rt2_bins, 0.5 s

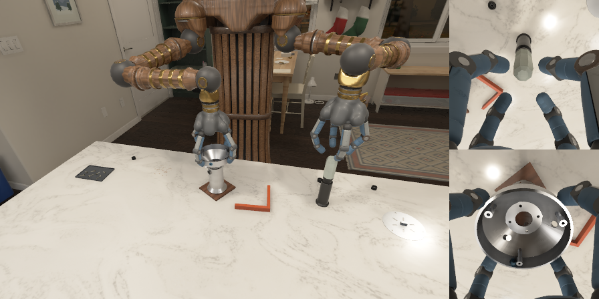R 645 -15 940, 0 0 -100, 44 90 0, 124, tips 0 -73 179, 72 -2 179, 0 70 179, -71 -2 179. L 666 403 1004, 0 0 -100, 0 100 0, 61, tips 0 40 179, 40 0 179, 0 -40 179, -40 0 179. Base. Camera 1384 189 1434, -83 -18 -53, -19 98 -5

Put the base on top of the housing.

0 128 128 126 128 128 128 113 128 128 128 128 128 128 128 128 128 128 128 127 128 128 128 128 128 128 175 128 128 128 128 128 128 128 128 128 128 128 128 128 128 128
